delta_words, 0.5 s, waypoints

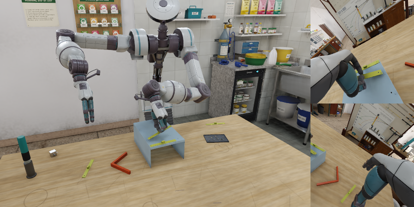R -345 444 988, 0 100 0, 33 0 -94, 119, tips 21 -13 152, 30 130 154, 6 130 154. L 20 576 1037, 4 100 -8, -50 9 86, 0, tips 24 -47 133, 27 -70 135, 9 -56 78. Base. Camera 752, 0 37 93, 100 1 0

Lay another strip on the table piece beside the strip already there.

R right 1 up 1 tipaway 0i500500500m500500500 L left 3 down 16 near 3 tipaway 0t502493497i501506497m500500500 B500500500
